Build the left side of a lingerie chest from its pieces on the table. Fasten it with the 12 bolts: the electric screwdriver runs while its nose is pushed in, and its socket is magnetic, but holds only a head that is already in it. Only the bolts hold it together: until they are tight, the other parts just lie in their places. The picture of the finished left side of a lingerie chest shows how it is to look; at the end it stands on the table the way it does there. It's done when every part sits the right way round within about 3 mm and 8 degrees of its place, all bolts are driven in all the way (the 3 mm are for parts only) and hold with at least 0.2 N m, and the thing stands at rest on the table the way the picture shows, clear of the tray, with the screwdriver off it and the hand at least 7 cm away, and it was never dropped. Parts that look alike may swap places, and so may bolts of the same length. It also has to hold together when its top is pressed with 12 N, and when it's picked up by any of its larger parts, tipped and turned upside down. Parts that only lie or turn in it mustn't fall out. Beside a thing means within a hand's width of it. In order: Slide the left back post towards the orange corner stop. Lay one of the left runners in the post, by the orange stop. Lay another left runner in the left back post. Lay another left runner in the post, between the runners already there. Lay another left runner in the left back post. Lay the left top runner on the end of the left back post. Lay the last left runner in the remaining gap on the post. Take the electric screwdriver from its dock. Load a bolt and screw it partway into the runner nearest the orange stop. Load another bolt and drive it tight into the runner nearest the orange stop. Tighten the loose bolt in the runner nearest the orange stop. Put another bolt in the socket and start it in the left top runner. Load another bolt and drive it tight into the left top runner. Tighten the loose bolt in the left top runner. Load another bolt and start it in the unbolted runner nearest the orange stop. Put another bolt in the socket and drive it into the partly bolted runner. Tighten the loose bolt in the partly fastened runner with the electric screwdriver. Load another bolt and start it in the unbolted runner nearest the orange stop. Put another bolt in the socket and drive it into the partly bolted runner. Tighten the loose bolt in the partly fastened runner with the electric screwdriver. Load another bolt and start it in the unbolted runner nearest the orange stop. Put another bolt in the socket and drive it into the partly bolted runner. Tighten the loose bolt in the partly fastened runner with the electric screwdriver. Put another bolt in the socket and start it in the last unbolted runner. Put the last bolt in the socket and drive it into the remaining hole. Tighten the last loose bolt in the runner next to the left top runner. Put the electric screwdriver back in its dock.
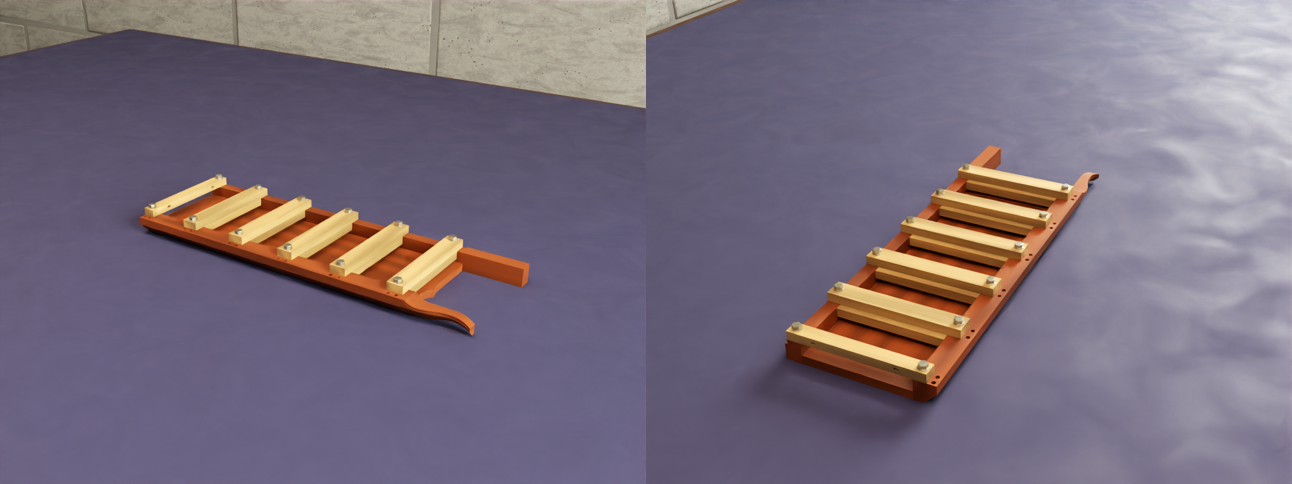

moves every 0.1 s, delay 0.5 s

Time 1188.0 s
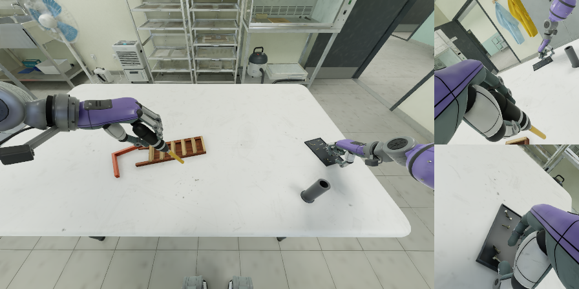C550 R627633341500600503476497597016t517525607i517569608m506543574r490540566e619549255 L460567312532593518419537455022t516475624i524438625m506439626r490457556e375537239 E500550

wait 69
Rt500502500i500498500
R499502501500501500500t500502499i500498499m500500499r500500499e500498503
R498505503501503500500t500502499m500500498r500500498
R497507504501503500500i500499499
R497508504500503501500t500501500m500500498r500501498
R498508503m500500498
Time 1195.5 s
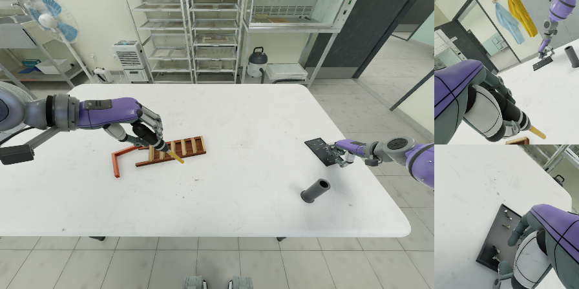C550 R627633341500600503476497597016t517525607i517569608m506543574r490540566e619549255 L460567312532593518419537455022t515475624i524438625m506439626r490457556e375537239 E500550

R499507501500501500500i500499500
R501505500i500500501m500500503r500499503
R500505500t500499500r500499503
R500505500
R499505500
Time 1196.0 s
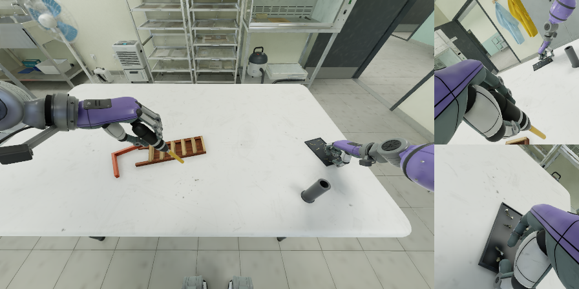C550 R625636343499600504481496598012t517528606i517567607m506543571r490541563e617550257 L460566312532593518419537455022t515475624i524438625m506439626r490457556e375537239 E500550

R499505499
hold
hold
hold
Rt500499502
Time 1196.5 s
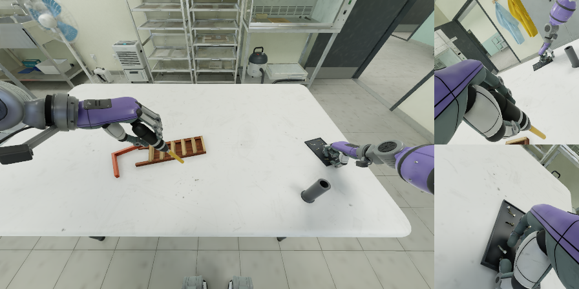C550 R626638343500600504481496598012t517528605i517567608m506543574r490540566e617551258 L460566312532593518419537455022t515475624i524438625m506439626r490457556e375537239 E500550

hold
Rt500498503
hold
R500505500t501498503
Rt501498504
Rt500500503i500497500
Rt500504501i501495500
R499506499i501495500
Ri501495500
Rt500502501i500495500
Ri500495500
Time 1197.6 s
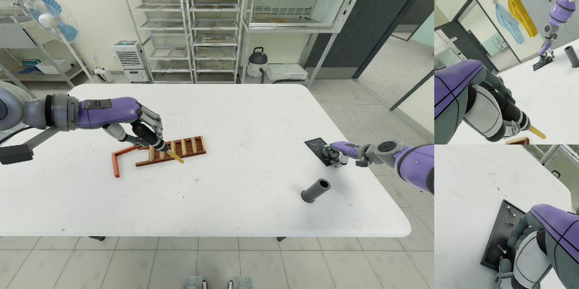C550 R626638343500600504481496598012t518528606i517567608m506543574r490540566e617551258 L460566312532593518419537455022t515475624i524438625m506439626r490457556e375537239 E500550

Rt500502502i500495500
Rt500502502i501495500 Li498511496
Rt500503501i501495499
Rt500499500i500499499
Rt500502499i500497498m500500499r500500499
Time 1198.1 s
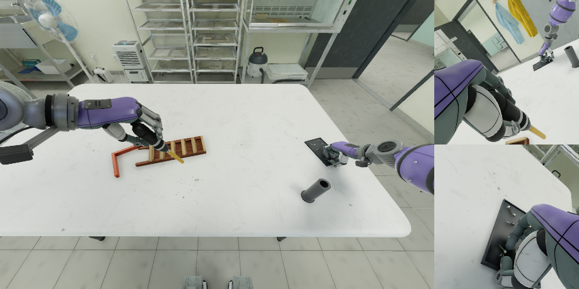C550 R626638343500600503481497598004t517532605i518559608m506543574r490540566e617552258 L460566312532593518419537455022t515475624i524438625m506439626r490457556e375537239 E500550

Rt501504499i501495498m500500497r500500497
Ri501495498
Rm500500497r500500497
Rt500503500i500497499m500500497r500500497
Ri500496498m500500497
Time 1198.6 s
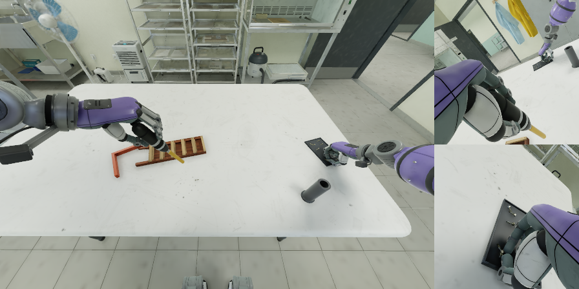C550 R626638343500600504481496598000t517536605i519554607m507543574r490540566e617552258 L460566312532593518419537455022t515476624i524438625m506439626r490457556e375537239 E500550

Ri501496498m500500497r500500497
Rt501503500m500500497r500501497
Rm500500497
Rm500500497r500501498
Ri500495498m500500497r500501498
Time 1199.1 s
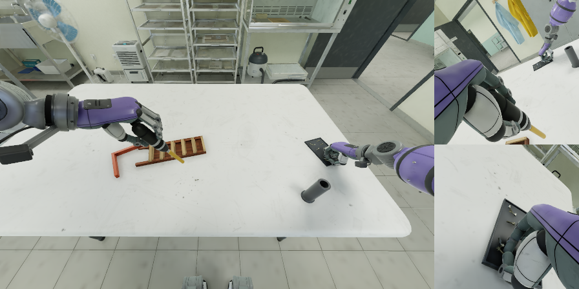C550 R626638343499600504481496598000t518539604i519551607m507543569r490540561e617552258 L460566312532593518419537455022t515476624i524438625m506439626r490457556e375537239 E500550

Rm500501498
Rr500501499
Rt501503500m500501499r500501499
Ri501495497
hold
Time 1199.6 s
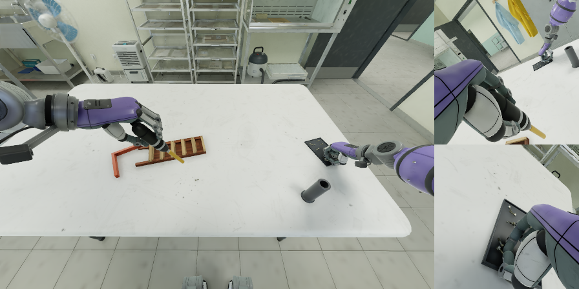C550 R626638343499600504481496598000t518540604i520551607m507543565r490541558e617552258 L460566312532593518419537455022t515476624i524438625m506439626r490457556e375537239 E500550

hold
R500501499
R500498499
R499496499
R499493500t501504499
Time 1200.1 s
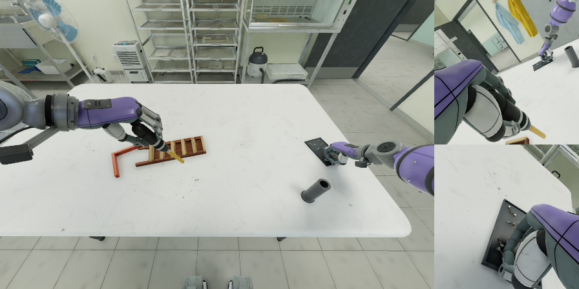C550 R626638343499600504481496598000t517540604i519550607m507545563r490543556e617552258 L460566312532593518419537455022t515476624i524438625m506439626r490457556e375537239 E500550

R500491500
R500500500 Lm499511495
hold
hold
Lm500511495
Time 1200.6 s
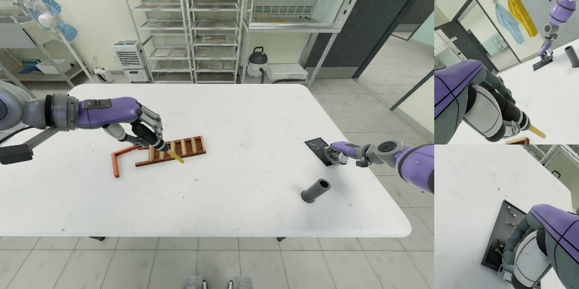C550 R625637343500600504481496598000t518540605i519550607m507545563r490543556e617551257 L460566312532593518419537455022t515476624i524438625m506439626r490457556e375537238 E500550

hold
hold
hold
hold
hold
hold
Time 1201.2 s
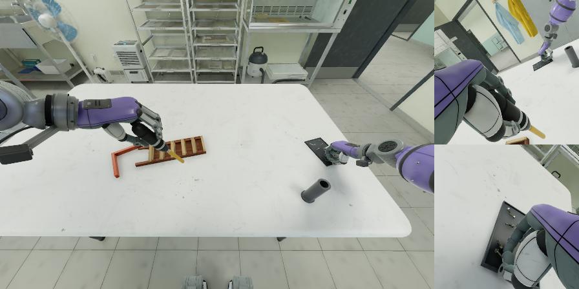C550 R625637343499600504481496598000t518540605i519550607m507545563r490543556e617551257 L460566312532593518419537455022t515476624i524438625m506439626r490457556e375537238 E500550

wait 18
R500499500t501502499i501498498m500500501r500500501
R500498500t500498500i499504499m500499505r500499505
R500496500t500493502i499510500m499499510r500500507
R500496500t500492503i499510501m499500508r500498509
Rt500494501i499508501m500500506
Rt500498500
Rm500500502 Lt501478494
hold
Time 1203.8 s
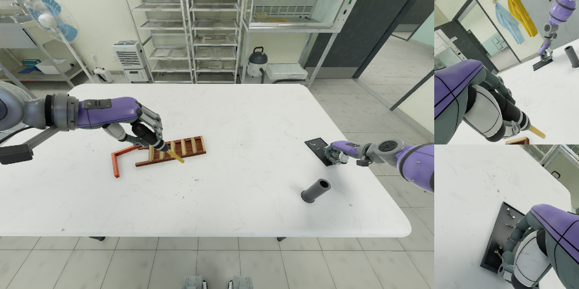C550 R625636343499600504481496598000t518538605i519554607m507543567r490542560e617550257 L460566312532593518419537455022t515476624i524438625m506439626r490457556e375537239 E500550

hold
Li498510497
Lt502477494
hold
hold
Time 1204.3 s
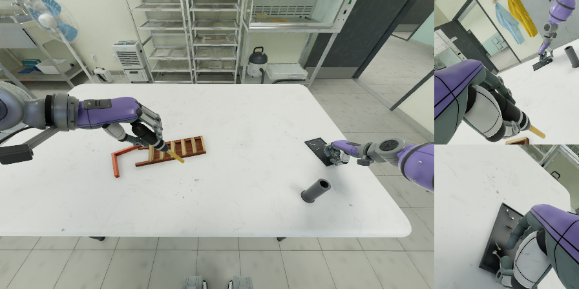C550 R625635343499600504481496598005t518533607i518562608m506544574r490540566e618550257 L460566312532593518419537455022t515476624i524438625m506439626r490457556e375537239 E500550

hold
hold
hold
hold
hold
hold
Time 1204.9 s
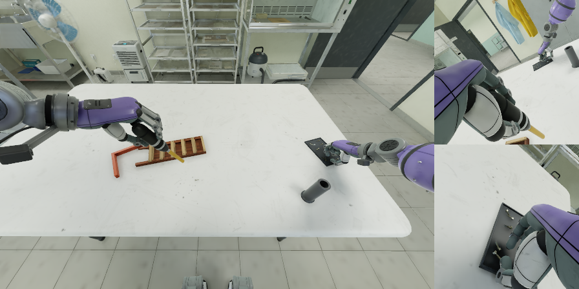C550 R625635343499600504481496598005t518533607i518562608m506544574r490540566e618550257 L460566312532593518419537455022t515476625i524438625m506439626r490457556e375537239 E500550

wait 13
R498496499t500499500 Lt503477493
R494488499
R493486499
R494494499
R497502499 Lt501478494i498511496
R499504500
hold
R500500500
hold
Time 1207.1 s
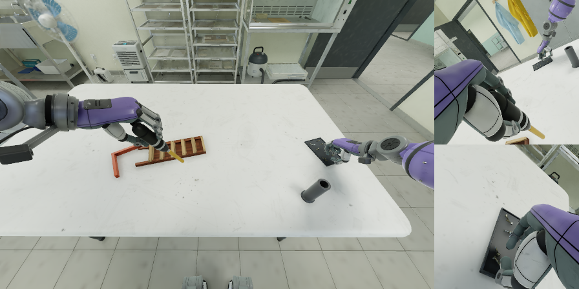C550 R623631343500600504481496598006t518532606i518562608m506544574r490540566e619546255 L460566312532593518419537455022t516475625i524438625m506439626r490457556e375537238 E500550

hold
hold
hold
hold
hold
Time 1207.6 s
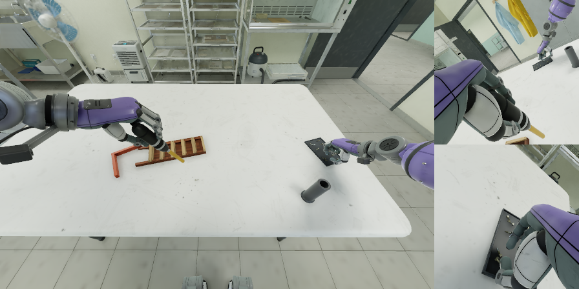C550 R623632343499600504481496598006t518532607i518562608m506544574r490540566e619547255 L460566312532593518419537455022t515476625i524438625m506439626r490457556e375537238 E500550

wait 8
R501504500
R503510499
R503513499
R502510500
R500507501
R499505500
R500504500
R500504500
R499505500t500499500
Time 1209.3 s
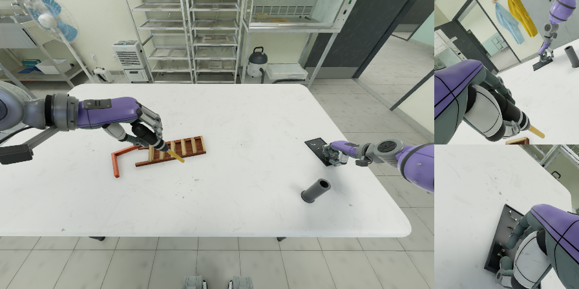C550 R624637342499600504481496598006t518532607i518562608m506544574r490540566e618550256 L460566312532593518419537455022t515476625i524438625m506439626r490457556e375537239 E500550

Lt501477493
hold
Rt500498502
hold
hold
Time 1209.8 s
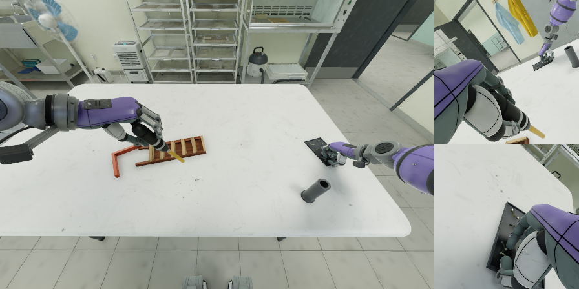C550 R624638343500600504481496598006t518532605i518562608m506544574r490540566e617551257 L460566312532593518419537455022t515476625i524438625m506439626r490457556e375537239 E500550

Rt500498503
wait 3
Rt500502501i500497500
Rt500504501i500495500
Rt500504500 Lt502477493
Ri501495500
Rt500502501i501495500
Rt500501501i501495500
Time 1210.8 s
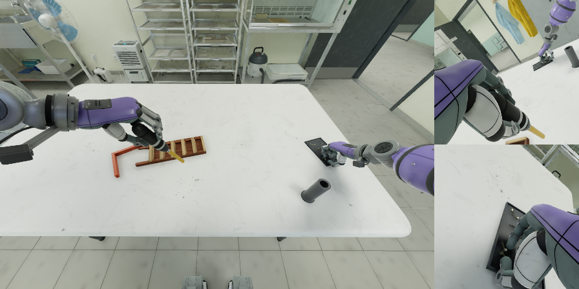C550 R624638343500600504481496598006t517532606i518562608m506544574r490540566e617551257 L460566312532593518419537455022t515476625i524438625m506439626r490457556e375537239 E500550

Rt500502501i500495500
Rt500502500
Rt500503501
Rt500499500
Rt500501499i500497499r500500499
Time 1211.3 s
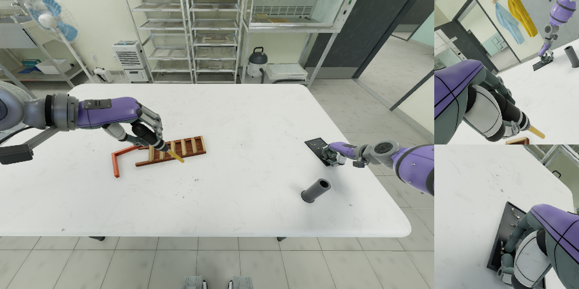C550 R624638343500600504481496598000t517537606i519555608m506544574r490540566e617551257 L460566312532593518419537455022t515476625i524438625m506439626r490457556e375537239 E500550

Rt501504497i501495497m500500497r500500497
hold
Rt501505498i501495497m500500497r500500497
Rt501503499i501496498m500500497r500500497 Lt503477493
Rm500500497
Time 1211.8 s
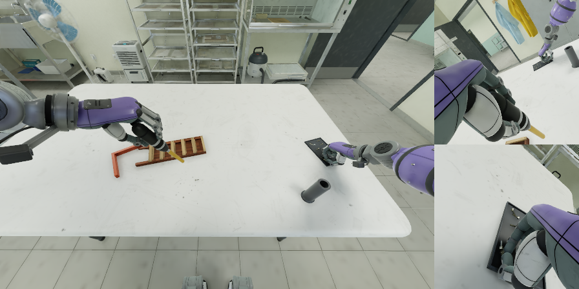C550 R624638343500600504481496598000t517538607i519552608m506544574r490540566e617551257 L460566312532593518419537455022t515476625i524438625m506439626r490457556e375537239 E500550

R500502499t500503499m500500497r500500497
R500500499m500500497r500501498
R500498499
R500495500
R500493500r500501499 Lt501478493
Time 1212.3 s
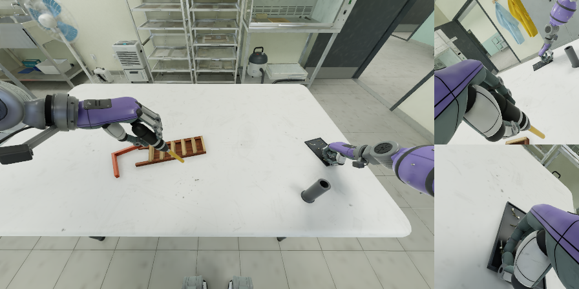C550 R624638343499600504481496598000t518538605i519551608m506544570r490541562e617552257 L460566312532593518419537455022t515476625i524438625m506439626r490457556e375537239 E500550

R500491500t501504498i501495497m500500499
R500492499t501505498m500501498r500501498 Lm500510495
R500495499r500501498
Rm500501498
hold
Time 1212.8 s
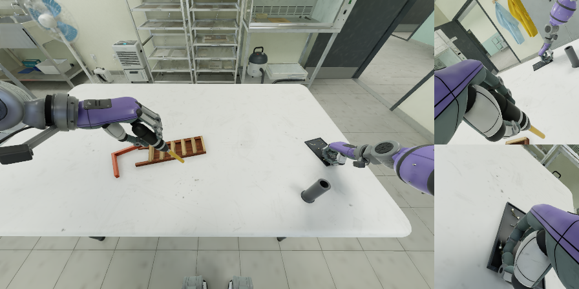C550 R623637343499600504481496598000t517538606i520551608m506544566r490541559e617551256 L460566312532593518419537455022t516475625i524438625m506439626r490457556e375537238 E500550

Rr500500499
Rm500500499
Rt501503498i500496497
Rt501503499i499497498
Rt501502499m500499501r500500501
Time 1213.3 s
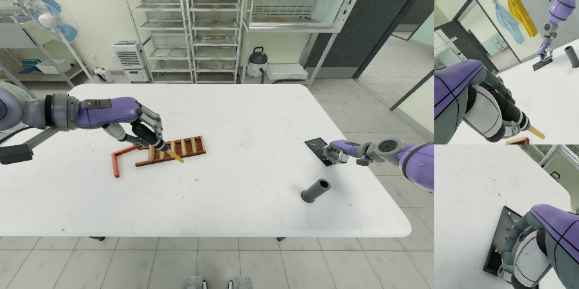C550 R623634342500600504481496598000t518539606i521551608m506545564r490543557e618549255 L460566312532593518419537455022t515476624i524438625m506439625r490457556e375537239 E500550

Ri499498498m500499503r500499502
Ri500498499r500499503
Rt500501500m500500503r500499503 Lt502478494
Ri500498499m500500503
Rm500500503r500499502
Ri500499499
Rm500500502r500499502 Lt502477494i498510497
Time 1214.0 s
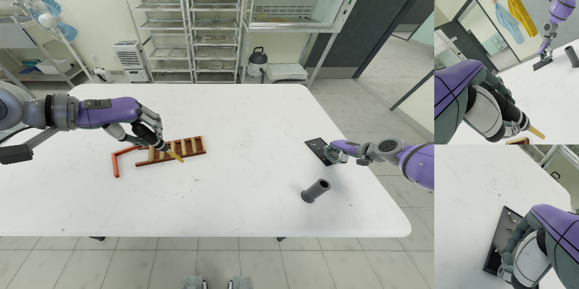C550 R623634342499600504481496598000t518538606i519551608m506544565r490542557e618549255 L460566312532593518419537455022t515476624i524438625m506439625r490457556e375537239 E500550

hold
Ri500498499
hold
hold
hold
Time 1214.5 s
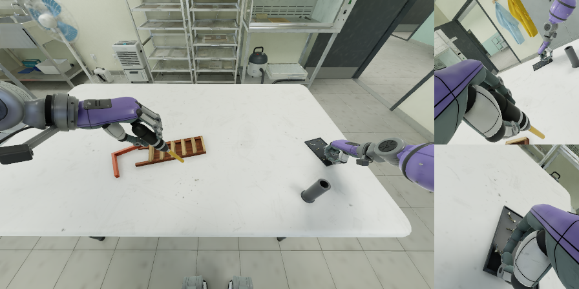C550 R623634342499600504481496598000t518538606i519551608m506544568r490541560e618549255 L460566312532593518419537455022t515476624i524438625m506439625r490457556e375537239 E500550

Rm500500501
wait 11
Lm499510496
hold
hold
Li499511496
hold
hold
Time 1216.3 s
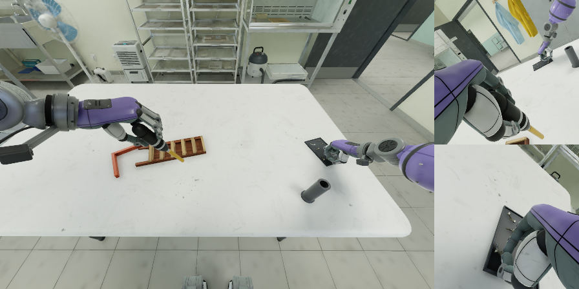C550 R623634342499600504481496598000t518538606i519551608m507543570r490541562e618549255 L460566312532593518419537455022t515475625i523438625m506439625r490457556e375537239 E500550

hold
hold
hold
hold
hold
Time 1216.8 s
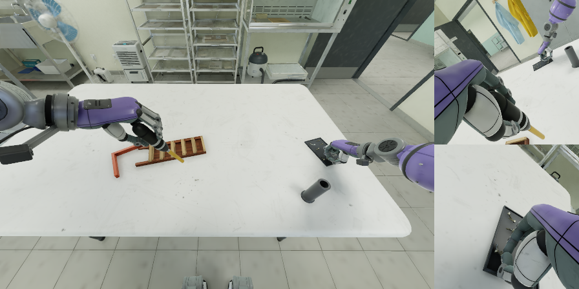C550 R623634342499600504481496598000t518538606i519551608m507543570r490541562e618549255 L460566312532593518419537455022t515475625i524438625m505439626r490457556e375537239 E500550

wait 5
Rt499501499
hold
hold
hold
R498494500499500501500
R497485499499499503500
R489479499498497506500
R477477497497496509500
